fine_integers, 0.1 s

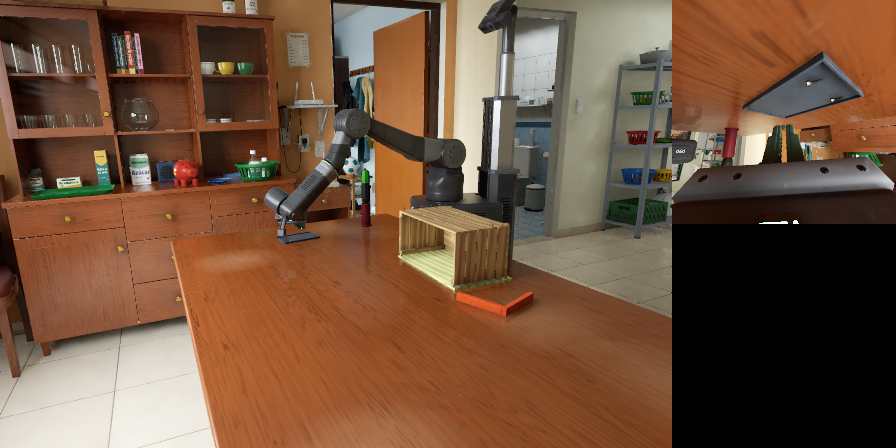R 638 38 811, -32 -74 -59, 93 -35 -7, 6. Base. Camera 626 1699 1210, -7 -97 -23, -100 8 -3
63751,3770,81136,19957,14307,-10654,602,0,0,0

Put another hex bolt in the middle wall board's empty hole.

63433,8738,82625,19682,15996,-10181,2,-10,7,-1
